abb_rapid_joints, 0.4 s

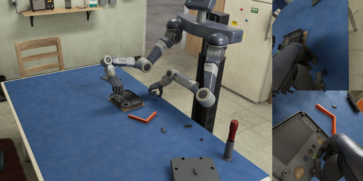R joints 4 55 0 46 36 -107 -99, 573 -141 823, 5 -3 -100, -24 97 -4, 0, tips 18 38 106, 19 56 108, 6 43 74, -9 40 66, -21 39 60. L joints 34 48 -108 114 26 -60 32, 327 -54 784, 2 -2 -100, -54 84 -3, 9, tips 17 -30 106, 18 -64 108, 6 -43 74, -10 -40 66, -21 -39 59. Torso joints 531. Base. Camera 1356 1382 1728, -46 -76 -45, -86 51 2
T_ROB_R: MoveAbsJ [3.6,54.5,-0.3,46.3,35.6,-106.8,-99.1], vmax, fine, tool0;
T_ROB_R: g_MoveTo 0.0;
T_ROB_R: Set_thumb [17.7,38.0,106.2];
T_ROB_R: Set_index [18.7,56.0,107.6];
T_ROB_R: Set_middle [6.5,43.3,73.9];
T_ROB_R: Set_ring [-9.5,40.1,66.0];
T_ROB_R: Set_little [-21.5,39.3,59.7];
T_ROB_L: MoveAbsJ [34.3,48.4,-107.7,113.8,26.1,-59.7,32.1], vmax, fine, tool0;
T_ROB_L: g_MoveTo 8.6;
T_ROB_L: Set_thumb [17.3,-29.9,106.1];
T_ROB_L: Set_index [17.9,-63.9,107.7];
T_ROB_L: Set_middle [6.2,-43.1,73.7];
T_ROB_L: Set_ring [-9.6,-39.8,65.7];
T_ROB_L: Set_little [-21.3,-39.4,59.3];
Set_torso [530.7];
Set_base [0.0,0.0,0.0];

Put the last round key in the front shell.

T_ROB_R: MoveAbsJ [4.5,60.1,-3.4,48.2,31.7,-104.0,-100.3], vmax, fine, tool0;
T_ROB_R: g_MoveTo 0.4;
T_ROB_R: Set_thumb [17.7,38.2,106.1];
T_ROB_R: Set_index [18.6,55.5,107.3];
T_ROB_R: Set_middle [6.4,43.3,74.0];
T_ROB_R: Set_ring [-9.5,40.1,66.2];
T_ROB_R: Set_little [-21.4,39.3,59.7];
T_ROB_L: MoveAbsJ [34.9,47.9,-108.1,113.4,25.4,-59.4,32.4], vmax, fine, tool0;
T_ROB_L: g_MoveTo 8.3;
T_ROB_L: Set_thumb [17.3,-29.8,106.1];
T_ROB_L: Set_index [17.9,-64.3,108.1];
T_ROB_L: Set_middle [6.2,-43.1,73.8];
T_ROB_L: Set_ring [-9.6,-39.9,65.8];
T_ROB_L: Set_little [-21.0,-39.3,59.4];
